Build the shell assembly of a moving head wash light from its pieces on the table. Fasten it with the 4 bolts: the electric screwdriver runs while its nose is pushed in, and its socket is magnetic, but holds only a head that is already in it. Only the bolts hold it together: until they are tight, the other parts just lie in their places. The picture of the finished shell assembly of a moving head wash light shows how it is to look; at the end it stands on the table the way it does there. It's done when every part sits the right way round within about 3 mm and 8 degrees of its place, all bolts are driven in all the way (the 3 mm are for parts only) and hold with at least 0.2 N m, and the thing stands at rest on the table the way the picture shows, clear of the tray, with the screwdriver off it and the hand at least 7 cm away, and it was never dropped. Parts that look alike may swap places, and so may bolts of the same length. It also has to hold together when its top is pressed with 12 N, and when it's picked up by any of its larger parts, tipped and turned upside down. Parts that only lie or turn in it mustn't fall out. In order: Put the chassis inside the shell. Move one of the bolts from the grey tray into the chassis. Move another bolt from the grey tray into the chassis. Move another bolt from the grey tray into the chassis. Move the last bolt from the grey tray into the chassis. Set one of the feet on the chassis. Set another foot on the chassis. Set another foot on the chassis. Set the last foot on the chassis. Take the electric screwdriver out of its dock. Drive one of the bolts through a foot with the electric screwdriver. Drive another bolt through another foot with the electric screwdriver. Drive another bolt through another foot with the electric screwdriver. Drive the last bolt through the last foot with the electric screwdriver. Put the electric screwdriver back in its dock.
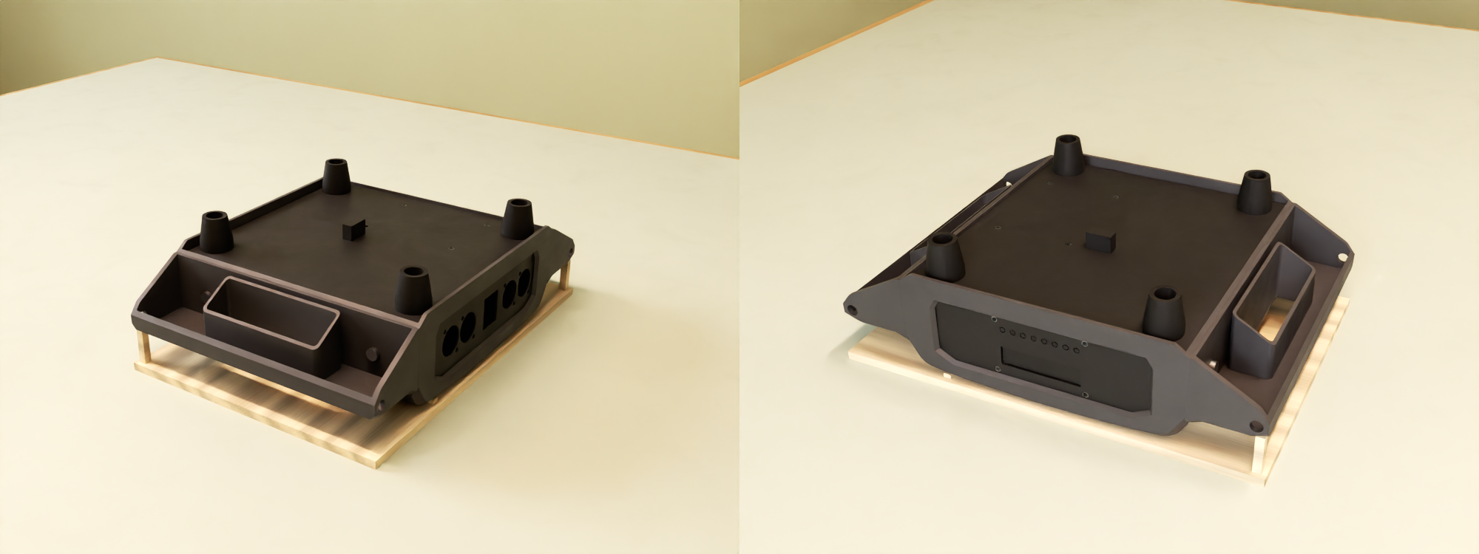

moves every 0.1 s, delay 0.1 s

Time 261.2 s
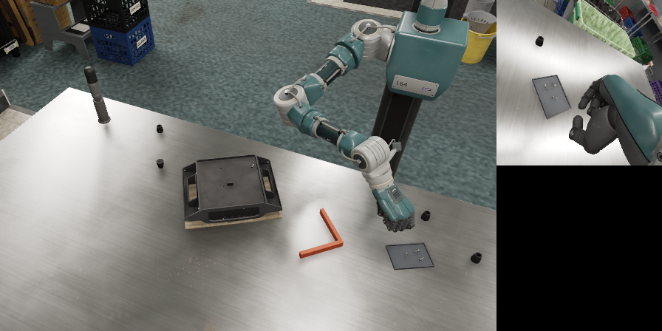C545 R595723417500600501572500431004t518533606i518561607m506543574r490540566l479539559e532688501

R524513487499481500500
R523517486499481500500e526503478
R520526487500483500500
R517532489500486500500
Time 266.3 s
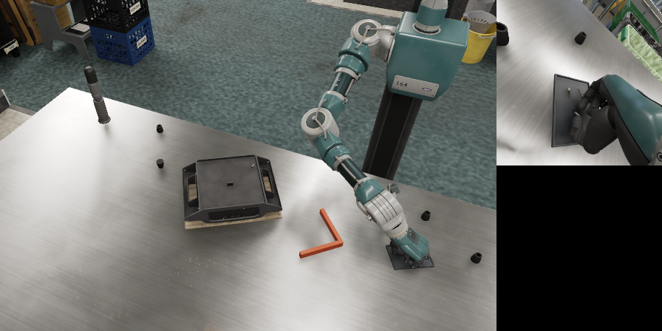C545 R610752410501600501593500465004t518533606i518561607m506543574r490540566l479539559e553700490

hold
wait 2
Rt500504500i500496500
hold
Ri501496500
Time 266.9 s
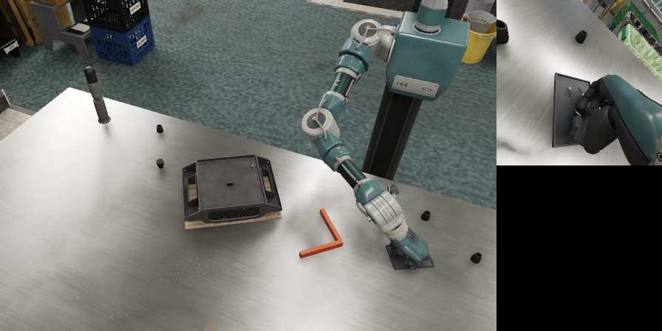C545 R610753410501600501593500465002t518534606i518560607m506543574r490540566l479539559e553701490

Rt500502500i501496500
Ri501496500
Rt500502500i500496500
Rt500503500i500496500
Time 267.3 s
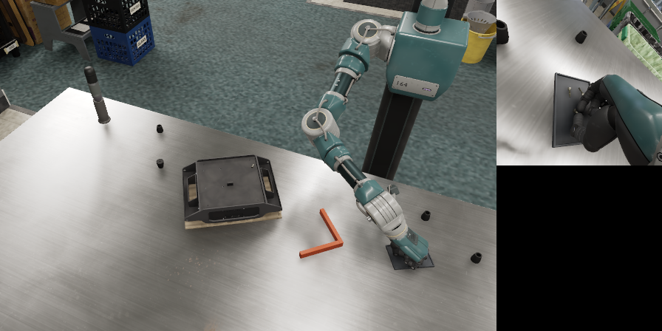C545 R610753410501600501593500465000t518538606i519554608m506543574r490540566l479539559e553701490

Rt500504500
Rt500500499i500499500
Rt500502498i500497498m500500499r500500499l500500499
Rt501503497i501497497m500500497r500500497l501500497
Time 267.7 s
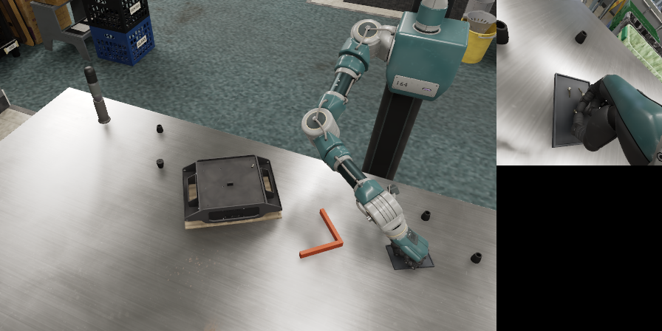C545 R610753410501600501593500465000t518539607i519553608m506543574r490540566l479539559e553701490

Rt501504498i501496498
Rm500500497r500500497l501500497
Rm500500497r500500497
Rm500500497l500500498
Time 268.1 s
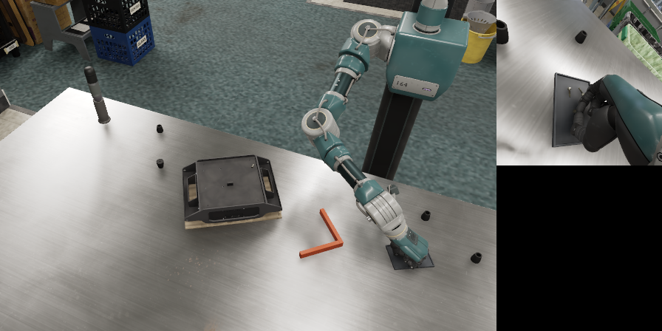C545 R610753410501600501593500464000t518539606i519552608m507543570r490540562l480539556e553701490

Rm500500497r500500497l500500498
Rm500500497l500501498
Rm500500497r500501498
Rt500503499m500501498l500501499
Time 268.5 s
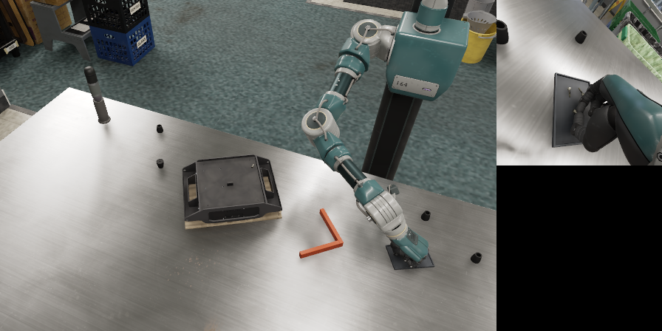C545 R610753410501600501593500465000t518539606i519552608m507544567r490540559l479540553e553701490

Rr500501499
Rm500501499r500501499l500501499
hold
Rr499501499
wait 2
Rr500501500
R501497501
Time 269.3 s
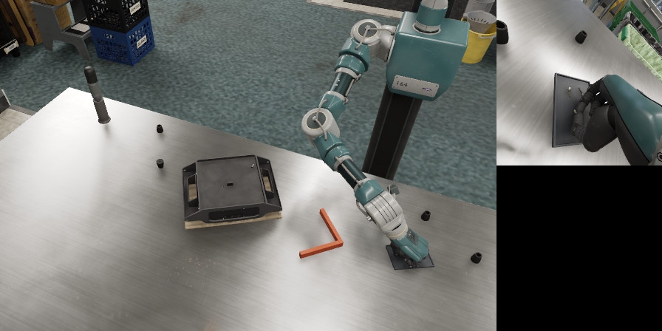C545 R610753410501600501593500465000t518539606i519552608m507545564r490542557l479541552e553701490

R501493501
R501487501
R501480501e495489498
R499470503500502500500
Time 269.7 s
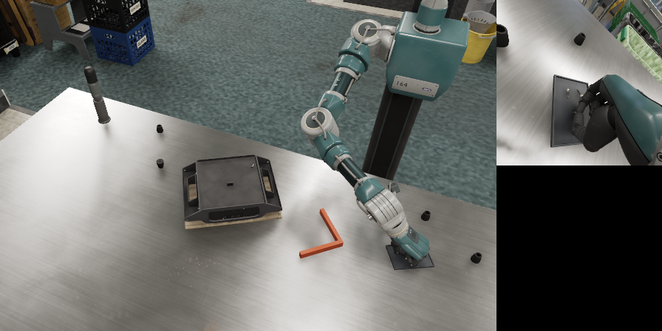C545 R610750410501600501594500465000t518539606i519552608m507545564r490543557l479541552e553700490

R496461505500505500500
R490458507500510500500
R484460509500514500500i500496497
R480467512500517500500
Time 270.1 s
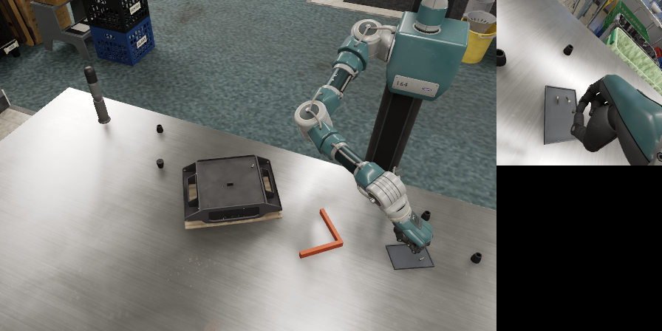C545 R608736412501600500591499458000t518539606i519552608m507545564r490543557l479541552e546693491

R478475514500518500500
R477483514500519500500e474490521
R477488514500519500500
R479493514500519500500
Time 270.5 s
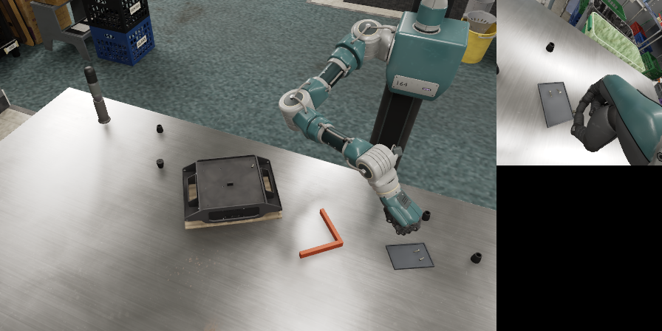C545 R598725417501600500577499436000t518539606i519552608m507545564r490543557l479541552e535689499

R480495514501519500500
R480497514501519500500i501496497
R479498515500518501500
R479499516500518501500
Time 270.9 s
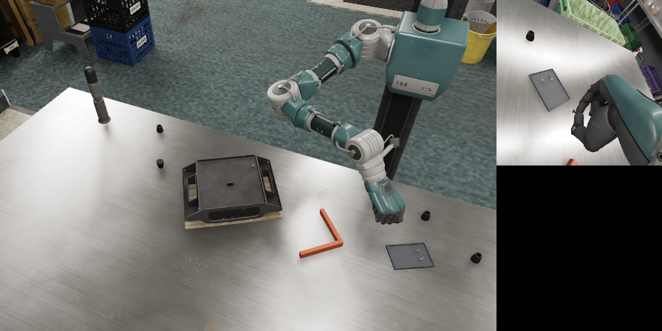C545 R589722422501600500556499417000t518539606i519552608m507545564r490543557l479541552e527687508

R479499516500519500500
R478499515500519500500
R477499514500519500500
R477499514501519500500
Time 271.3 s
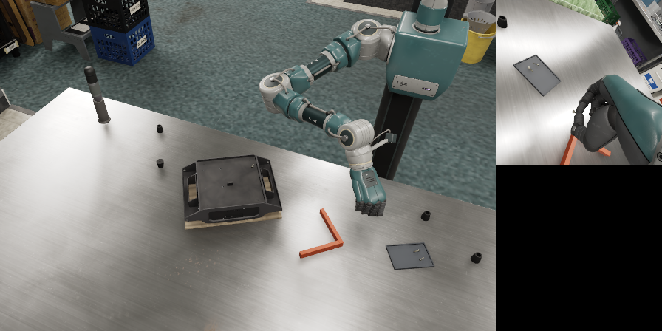C545 R579722429501600499532499405000t518539606i519552608m507545564r490543557l479541552e521687517

R478499514501519501500e491496517
R477499514500519501500
R477499513500519501500
R477500513500519500500
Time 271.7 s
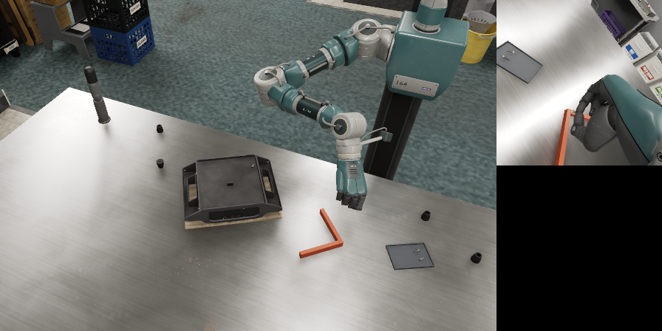C545 R567722435501600499501499400000t518539606i519552608m507545564r490543557l479541552e516686526

R478500513500519500500
R477500514500519501500
R477500513500519501500
R477500514501519500500
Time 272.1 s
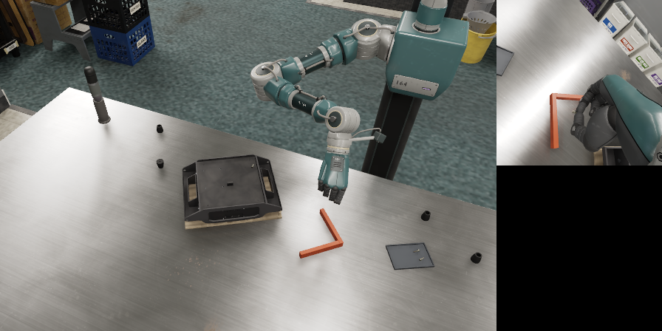C545 R559722439501600499477499403000t518539606i519552608m507545564r490543557l479541552e515686530

R478500515501519500500
R477500516500519501500e495495513
R477501515500519501500
R477500514500519501500
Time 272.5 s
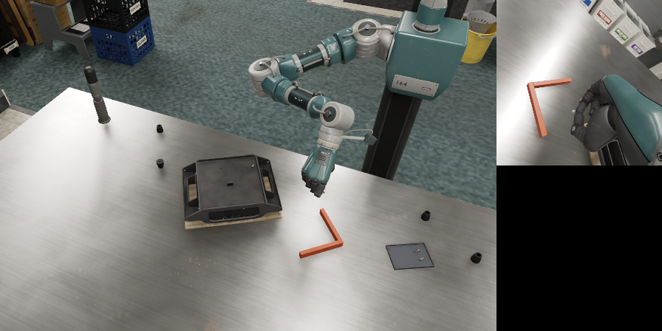C545 R548722445500600499451499413000t518539606i519552608m507545564r490543557l479541552e513685535

R478501514501519500500
R478500514501519500500
R477500513500519500500
R477499513500519501500
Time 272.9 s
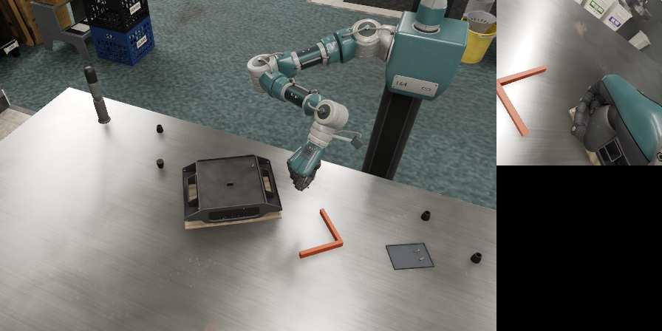C545 R538722451500600500429500430000t518539606i519552608m507545564r490543557l479541552e512685539

R477499514500519501500
R477499514500519501500
R477499514500519500500
R477499513500519500500
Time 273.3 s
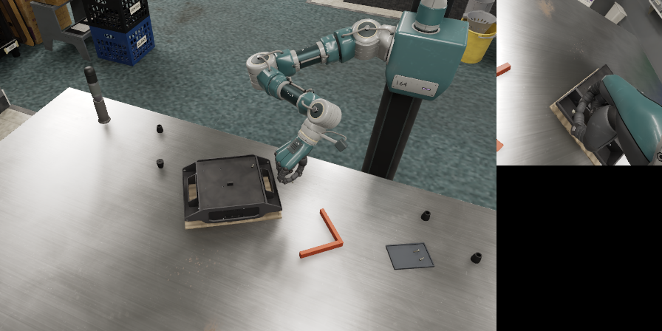C545 R528722456499600499413499452000t518539606i519552608m507545564r490543557l479541552e511684542

R477500514501519500500e498496505
R478500514501519501500
R479499514500519501500
R480500514500519500500
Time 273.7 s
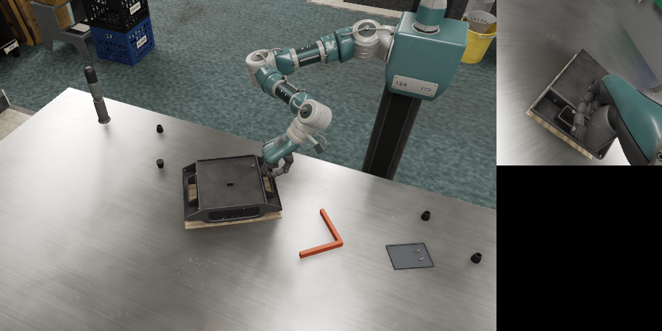C545 R518722462499600500403499477000t518539606i519552608m507545564r490543557l479541552e511683544

R480500514500519500500
R479500514500519500500
R479500515500519501500
R479501515500519501500
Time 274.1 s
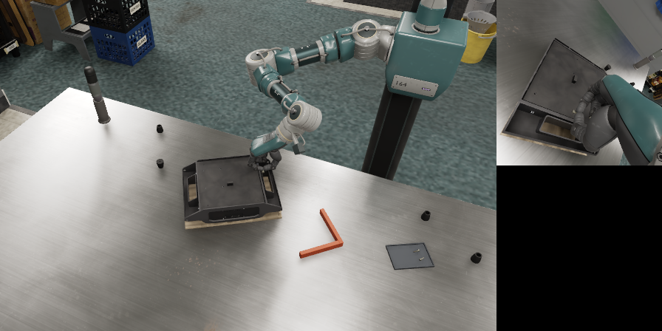C545 R508723467500600499400500505000t518539606i519552608m507545564r490543557l479541552e510683545

R480503514500518500500
R483509511500515500500
R487515509501512501500
R493516505501507501500
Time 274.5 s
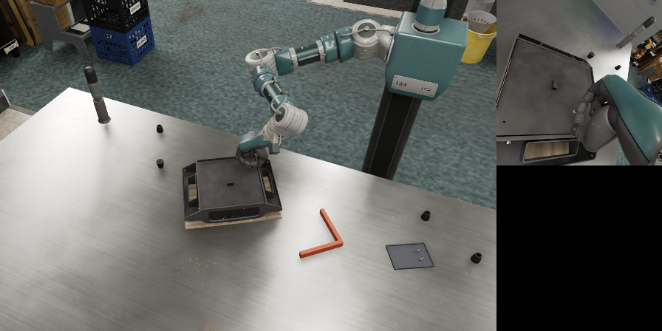C545 R500725473499600500405499530000t518539606i519552608m507545564r490543557l479541552e510684547

R498513502500503500500e500501501
R500507501
hold
Rt500502499
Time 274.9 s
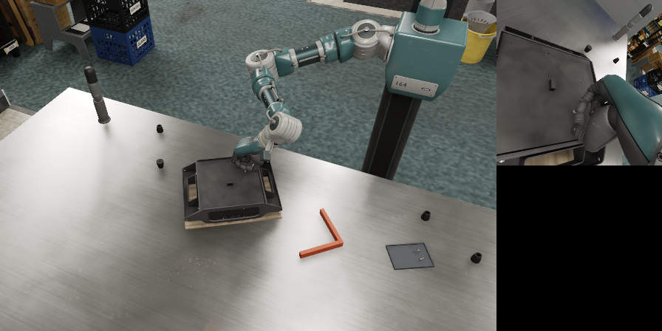C545 R497730474499600500407499536000t518539606i519552608m507545564r490543557l479541552e511685547

hold
hold
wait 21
R502500501
R505501502
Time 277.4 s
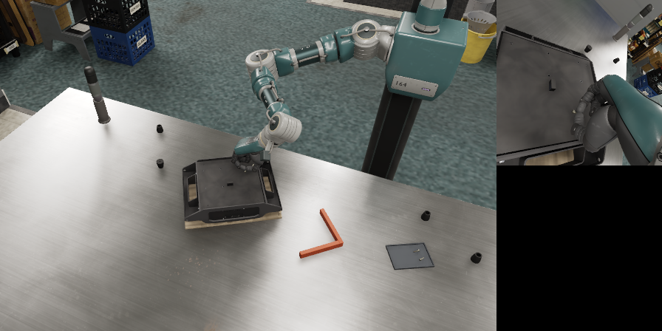C545 R497730474499600500407499536000t518539606i519552608m507545564r490543557l479541552e511685547

R508502504
R512504506
R514507507
R511508505
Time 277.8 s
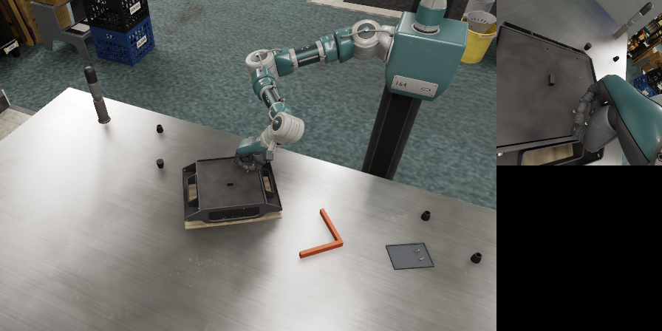C545 R500731475499600500407499536000t518539606i519552608m507545564r490543557l479541552e511686548

R506507503
R503504501
hold
Rt500504498i500497498
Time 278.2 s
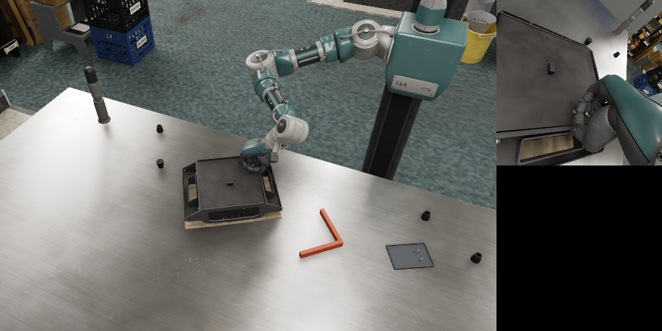C545 R503734477499600500407499536000t518539606i519551608m507545564r490543557l479541552e511687549

hold
hold
Rt500503499
Rt500501499i500499499
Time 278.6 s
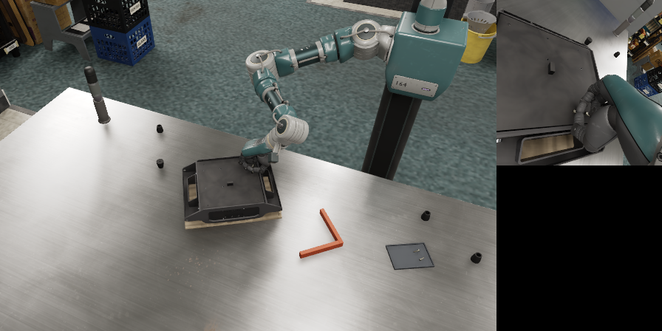C545 R503734477499600500407499536000t518539606i519552608m507545564r490543557l479541552e511687549

Rt500499500i500501500
hold
Rt500498500i500502500
Rt500495500i499507500m500499502r500499502l500499502
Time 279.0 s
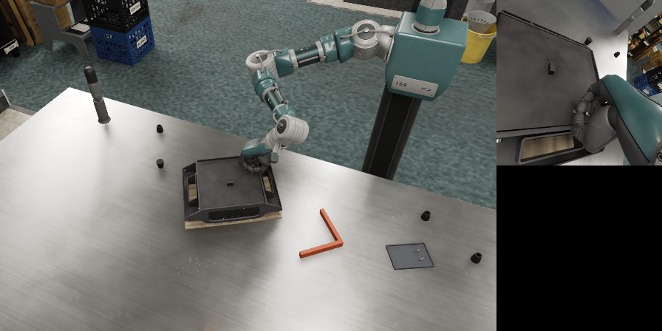C545 R503734477499600500407499536000t518539606i519552608m507545564r490543557l479541552e511687549

Rt500495500i499508500m500499505r500499505l500499504
Rm500499507r500498506l500498505
Rm500500506r500499505l500499505
Rm500500504r500499504
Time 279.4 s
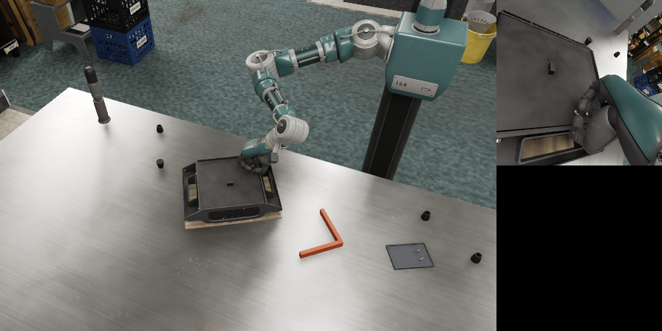C545 R503734477499600500407499536003t517534606i518560607m507544569r490541562l479540556e511687549

Rm500500503l500500502
hold
hold
hold
hold
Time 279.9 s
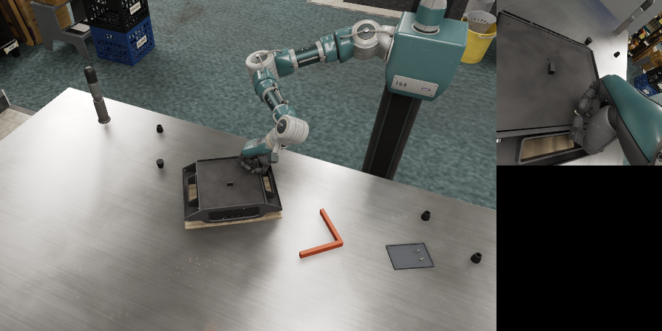C545 R503734477499600500407499536004t518533606i518561608m507543574r490540566l479539559e511687549

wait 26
R501495500
R501489500
R504479499499499500500e498490499
R509472497500496500500e496480498
R517473492500491500500
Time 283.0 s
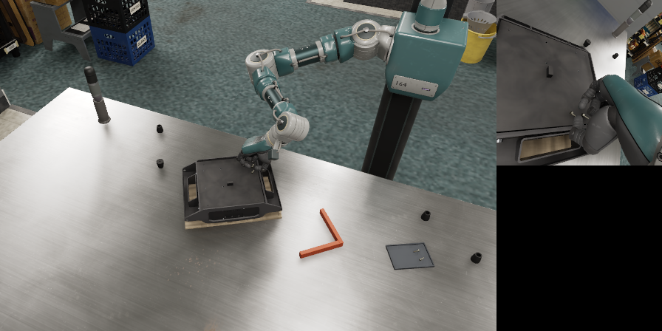C545 R503730476499600500407499536004t518533606i518561608m507543574r490540566l479539559e511685548

R524480486500486500500e498489491
R528490483500482500500
R530496483500481500500
R531500482500481500500
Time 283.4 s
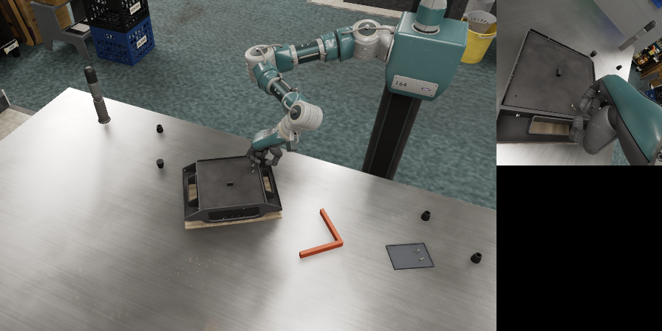C545 R511722471499600500402499518004t518533606i518561608m507543574r490540566l479539559e510680545

R530500482500481500500
R530499480500480500500
R532499480500480500500
R533499480500481500500e504500484
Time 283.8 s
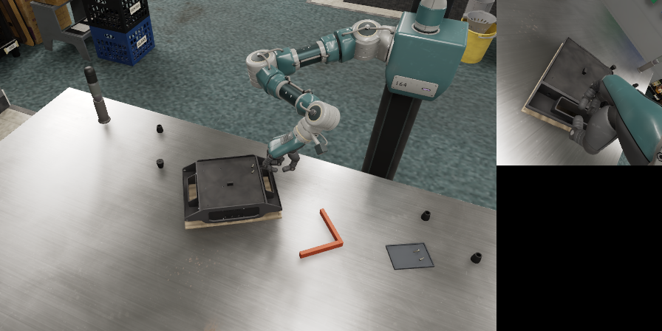C545 R524722464499600500400499490004t518533606i518561608m507543574r490540566l479539559e511682539

R533499480500481500500
R533499481500481500500
R532500481500481499500
R532500482499480499500
